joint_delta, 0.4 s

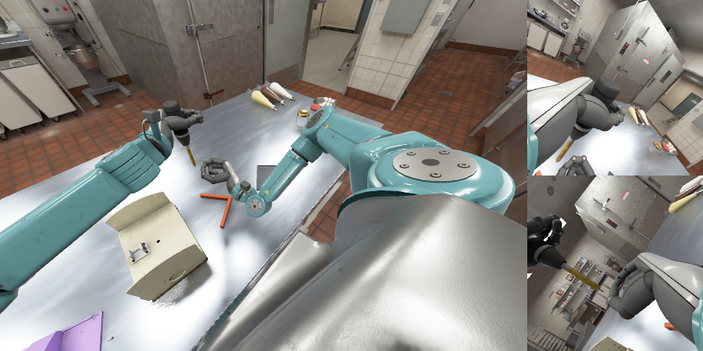R joints 73 48 -124 106 -57 -83 -129, 528 -209 208, 72 67 19, 68 -73 -1, 0, tips 18 41 106, 19 53 107, 7 44 66. L joints 80 -1 -82 82 10 -31 143, 530 -255 369, 0 -97 -23, -100 1 -4, 0, tips 15 -43 123, 21 -48 124, 5 -40 122. Torso joints 319. Base. Head -48 48. Camera 117 -58 612, 44 -49 -75, -74 -67 0

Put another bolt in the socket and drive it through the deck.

R539586513697651431301502t499494501i499507501m500499508 L524650434662568624473500t512468482i496534476m501507494 B500500500
